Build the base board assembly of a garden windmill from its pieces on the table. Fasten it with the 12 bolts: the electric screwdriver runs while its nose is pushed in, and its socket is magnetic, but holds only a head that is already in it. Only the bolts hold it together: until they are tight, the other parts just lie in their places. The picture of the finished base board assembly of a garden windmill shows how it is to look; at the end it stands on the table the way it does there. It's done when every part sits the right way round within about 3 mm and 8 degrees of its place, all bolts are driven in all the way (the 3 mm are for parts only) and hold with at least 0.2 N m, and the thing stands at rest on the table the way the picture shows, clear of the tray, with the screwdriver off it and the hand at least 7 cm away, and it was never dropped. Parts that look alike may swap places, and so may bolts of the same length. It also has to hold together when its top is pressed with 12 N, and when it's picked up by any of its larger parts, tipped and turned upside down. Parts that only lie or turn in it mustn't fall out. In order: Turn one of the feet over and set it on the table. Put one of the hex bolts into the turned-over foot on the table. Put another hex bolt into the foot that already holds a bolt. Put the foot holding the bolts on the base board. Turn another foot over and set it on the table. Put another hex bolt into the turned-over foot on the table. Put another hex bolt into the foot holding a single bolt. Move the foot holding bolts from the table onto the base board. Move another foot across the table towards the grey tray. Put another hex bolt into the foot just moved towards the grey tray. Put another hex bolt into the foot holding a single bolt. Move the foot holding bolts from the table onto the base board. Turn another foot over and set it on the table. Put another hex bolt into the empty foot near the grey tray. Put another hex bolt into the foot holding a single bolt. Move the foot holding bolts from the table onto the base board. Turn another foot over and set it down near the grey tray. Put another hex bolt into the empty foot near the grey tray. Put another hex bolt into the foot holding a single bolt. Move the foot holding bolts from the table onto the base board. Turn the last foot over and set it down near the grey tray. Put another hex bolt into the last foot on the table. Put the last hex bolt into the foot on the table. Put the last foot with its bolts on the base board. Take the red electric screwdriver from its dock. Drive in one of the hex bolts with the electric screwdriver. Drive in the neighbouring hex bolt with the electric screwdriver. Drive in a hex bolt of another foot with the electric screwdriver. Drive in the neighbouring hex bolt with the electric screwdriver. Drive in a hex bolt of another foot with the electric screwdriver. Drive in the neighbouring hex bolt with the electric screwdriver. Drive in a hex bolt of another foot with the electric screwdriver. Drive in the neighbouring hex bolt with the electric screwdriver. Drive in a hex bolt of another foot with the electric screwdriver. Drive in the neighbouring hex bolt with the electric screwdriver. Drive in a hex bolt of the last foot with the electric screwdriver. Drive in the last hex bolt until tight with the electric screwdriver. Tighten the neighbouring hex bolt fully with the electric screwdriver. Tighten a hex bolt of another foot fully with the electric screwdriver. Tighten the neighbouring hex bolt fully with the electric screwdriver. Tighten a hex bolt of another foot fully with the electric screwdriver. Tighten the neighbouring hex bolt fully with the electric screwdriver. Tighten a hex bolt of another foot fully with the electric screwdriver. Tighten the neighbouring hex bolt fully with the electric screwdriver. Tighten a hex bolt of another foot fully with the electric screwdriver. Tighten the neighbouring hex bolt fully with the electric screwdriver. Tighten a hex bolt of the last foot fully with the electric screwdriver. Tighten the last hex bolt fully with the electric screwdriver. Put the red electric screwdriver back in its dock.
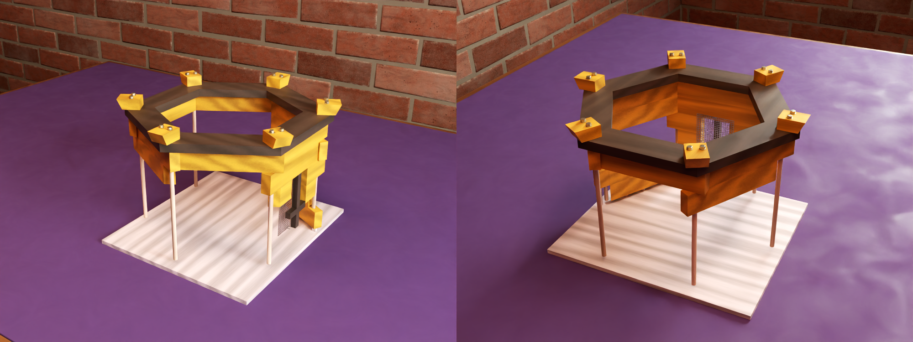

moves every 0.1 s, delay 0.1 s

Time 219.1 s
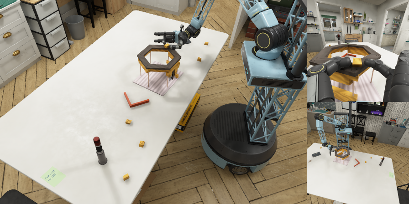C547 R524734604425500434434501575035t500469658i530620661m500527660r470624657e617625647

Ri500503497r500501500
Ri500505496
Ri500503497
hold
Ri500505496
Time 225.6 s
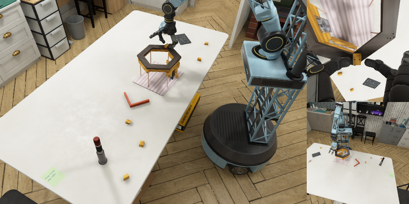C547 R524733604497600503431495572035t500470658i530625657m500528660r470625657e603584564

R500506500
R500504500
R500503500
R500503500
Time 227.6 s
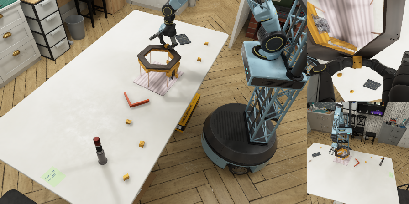C547 R524736604496600503431495572019t500476658i530625657m500518660r470625657e601586565

Ri500494505r500493506
Rt500502500i500495504r500492506
Ri500494504r500492506
Ri500494504m500498500
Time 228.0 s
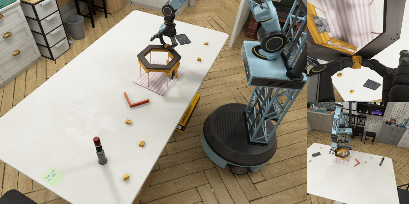C547 R524736604496600503431495572017t500476657i530618662m500516659r470616664e601586565

Ri500494504r500496503
Ri500496503m500497499
Rt500502500
hold
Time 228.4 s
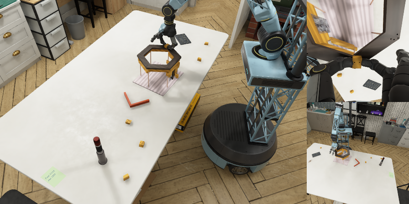C547 R524736604496600503431495572017t500476658i530612667m500516660r470611667e601586565

hold
hold
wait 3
R501497501
R502491502
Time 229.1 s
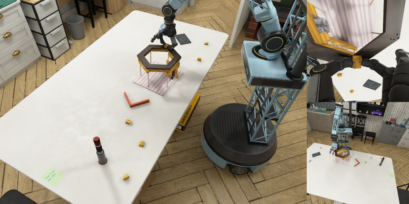C547 R525736604497600503431495572017t500477658i530611668m500517660r470611668e601586565

R507489508500497500500t500502499
R515492517500493500500
R524499527500487500500
R530504534500480500500
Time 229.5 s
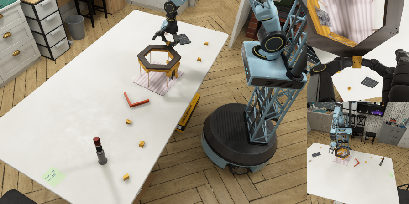C547 R529732609496600503426495567017t500477658i530611668m500517660r470611668e605584566

R533509536500475500500
R534511535500472500500
R533512533500471499500
R531514532500470499500
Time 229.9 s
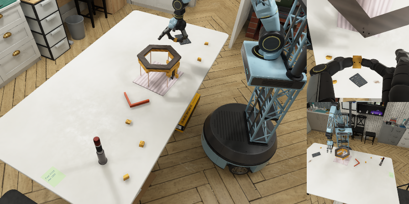C547 R544737625495600502405495530017t500477658i530611668m500517660r470611668e613582581

R529519530500470499500
R527522529500469500500
R523526526500469500500
R520532524500469500500
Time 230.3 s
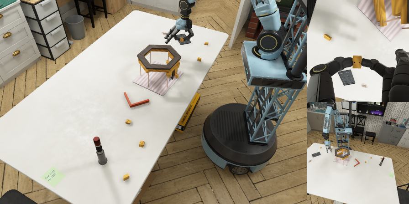C547 R555744635495600500401495490017t500477658i530611668m500517660r470611668e616583592

R517538519500468500500
R515543515500468500500
R511545510500471500500
R506545506501475500500
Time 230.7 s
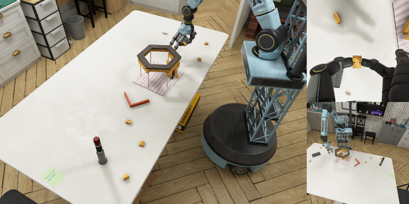C547 R562761643497600498416496447017t500477658i530611668m500517660r470611668e615592609

R502539502501480501500
R501532501500486501500
R500524502500491500500
R499518501501494500500
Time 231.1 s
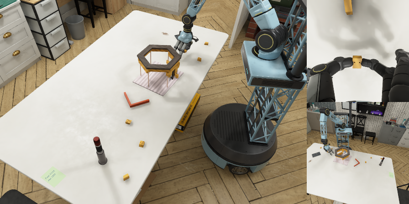C547 R563777644497600497433495426016t500477658i530611668m500517660r470611668e610603621

R499512500
R500508499500499500500
R500507500
R500506500
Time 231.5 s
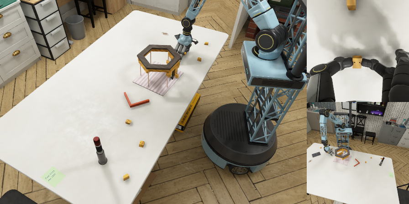C547 R562782644497600497436496423016t500477658i530611668m500517660r470611668e607607624

R500503500500500501500
R500502500
R501502500
hold
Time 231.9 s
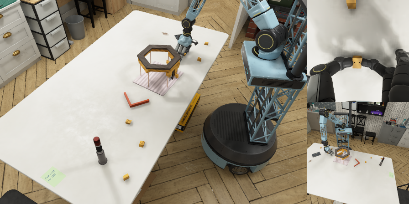C547 R562783644497600497436495423016t500477658i530611668m500517660r470611668e607609625

hold
hold
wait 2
Rt500501500m500499500
Rt500499500m500501500
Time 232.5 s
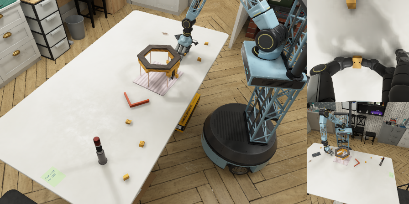C547 R562784644496600497436495423016t500477658i530611668m500517660r470611668e607609625

hold
Rt500498500m500501500
Rt500498500m500501500
Rt500496500m500504500
